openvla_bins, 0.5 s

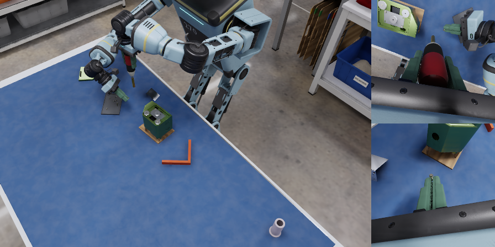R -297 -125 1656, 67 65 35, -10 55 -83, 2. L -241 -262 1452, 0 62 78, -78 -50 39, 37. Base. Camera 1329, 1 -63 -78

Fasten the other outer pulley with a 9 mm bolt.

144 119 111 129 201 135 1 128 128 128 128 128 128 64 128 128 128
